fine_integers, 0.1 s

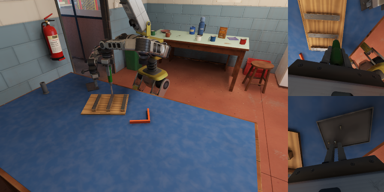R 395 -234 28, 0 0 -100, -34 -94 0, 12. L 392 5 220, 0 0 -100, -83 -56 0, 28. Base. Camera 977 959 734, -59 -60 -55, -71 70 -1
39498,-23440,2821,-30912,5346,7,1177,39198,508,22047,-27672,14773,-13,2771,0,0,0

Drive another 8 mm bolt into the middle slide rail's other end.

39395,-23432,2021,-30884,5487,-12,1177,39196,509,21447,-27680,14756,-36,4,0,0,0
